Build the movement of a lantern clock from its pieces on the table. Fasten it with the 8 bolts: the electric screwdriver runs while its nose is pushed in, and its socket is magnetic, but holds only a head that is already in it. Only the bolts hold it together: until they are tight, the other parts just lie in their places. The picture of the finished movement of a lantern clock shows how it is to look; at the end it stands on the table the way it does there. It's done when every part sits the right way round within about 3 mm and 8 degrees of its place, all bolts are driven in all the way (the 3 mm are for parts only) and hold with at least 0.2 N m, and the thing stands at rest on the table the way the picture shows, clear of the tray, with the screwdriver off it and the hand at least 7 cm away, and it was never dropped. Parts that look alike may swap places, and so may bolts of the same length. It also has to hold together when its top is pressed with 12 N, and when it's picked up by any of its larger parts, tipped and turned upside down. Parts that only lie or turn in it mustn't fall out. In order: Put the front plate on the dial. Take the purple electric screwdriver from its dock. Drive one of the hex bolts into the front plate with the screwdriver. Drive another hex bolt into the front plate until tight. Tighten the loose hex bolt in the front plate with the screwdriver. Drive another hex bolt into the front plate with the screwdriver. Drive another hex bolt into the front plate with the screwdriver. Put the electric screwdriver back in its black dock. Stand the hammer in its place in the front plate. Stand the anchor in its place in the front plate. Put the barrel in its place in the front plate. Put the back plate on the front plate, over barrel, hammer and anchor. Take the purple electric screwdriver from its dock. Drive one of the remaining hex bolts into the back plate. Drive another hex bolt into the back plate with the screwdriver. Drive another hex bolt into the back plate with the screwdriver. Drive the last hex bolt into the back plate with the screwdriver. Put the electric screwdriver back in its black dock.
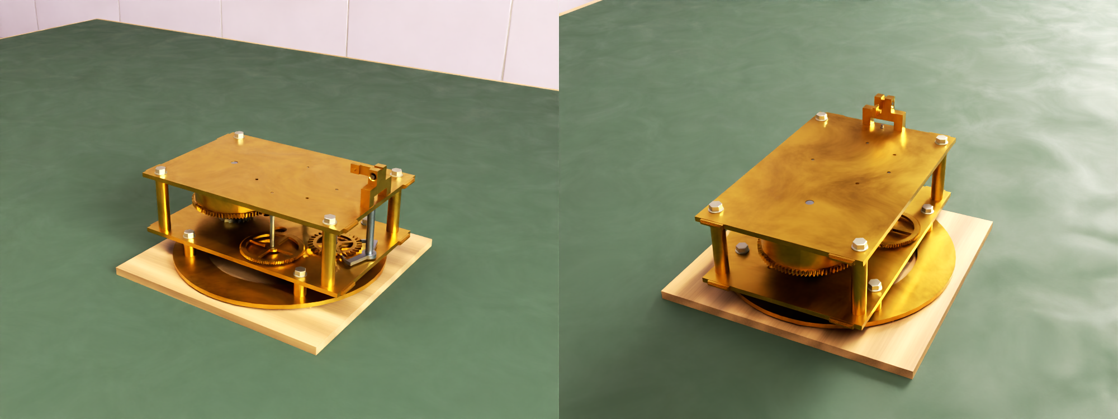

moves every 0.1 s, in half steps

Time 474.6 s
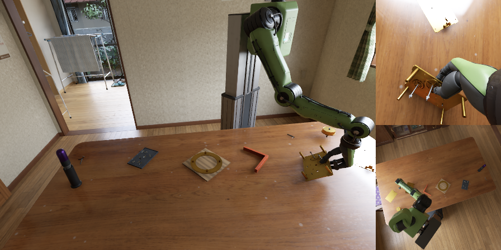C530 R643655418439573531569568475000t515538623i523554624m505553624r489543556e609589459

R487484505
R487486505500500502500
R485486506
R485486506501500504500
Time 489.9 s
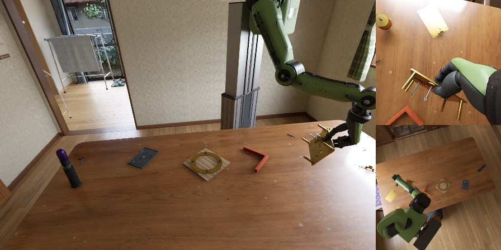C530 R637625416437570533565571472001t515538624i524554624m507554625r489543556e606565458

R478526462493510506500
R475528459493510504500
R474526455493508504500
R472526456490506502500t502516494
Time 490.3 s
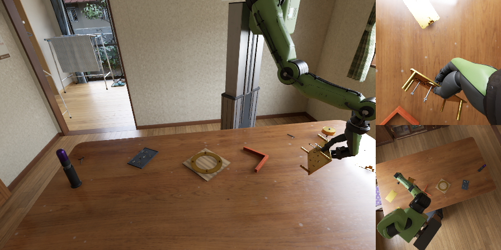C530 R632631407438570534561571465001t515538624i524554624m507554625r489543556e605561452

R472522456490504501500
R470520456490498501500i498493497
R472516454489492499500
R472512454489486499500
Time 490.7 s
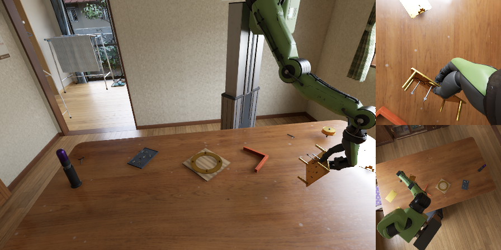C530 R626637397437573528562568461001t516538624i523554624m507554625r489543556e604558446

R473506453489480499500
R473504451489476499500
R473504453489472499500
R476500456489470499500t501516494
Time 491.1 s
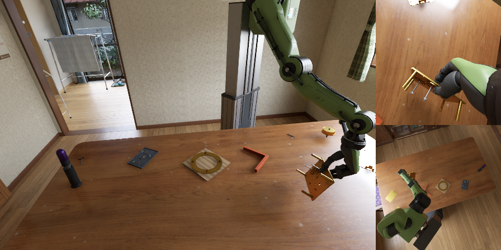C530 R621638387435575510570564468001t516538624i523554624m507554625r489543556e602555442

R477500460490470501500
R481498466492468502500
R482496470493468504500
R483496473493468504500
